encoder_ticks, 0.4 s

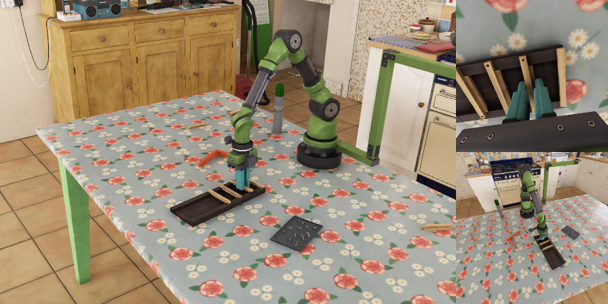R joints 11 31 16 112 -19 45 -99, 389 31 27, -1 6 -100, -99 -12 0, 14. Camera 1245 1129 814, -53 -73 -43, -82 58 2
2174,2397,2235,3326,1827,2555,919,14

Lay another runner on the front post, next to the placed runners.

2152,2396,2218,3331,1807,2543,948,9
